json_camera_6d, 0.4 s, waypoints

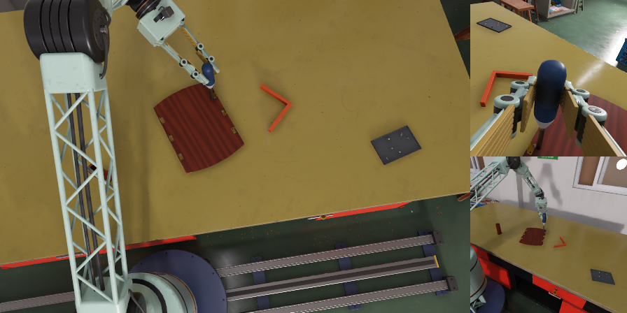R -89 -265 1170, 66 69 27, -66 72 -22, 35. Base. Camera 1235, -1 -30 -95
{"arm": {"position": [-0.089, -0.265, 1.170], "rotation": [0.348, 0.037, -0.937, -0.661, 0.718, -0.217], "gripper": 0.035}, "base": [0.000, 0.000, 0.000]}

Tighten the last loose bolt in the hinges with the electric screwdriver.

{"arm": {"position": [-0.086, -0.267, 1.169], "rotation": [0.348, 0.037, -0.937, -0.660, 0.719, -0.217], "gripper": 0.026}, "base": [0.000, 0.000, 0.000]}
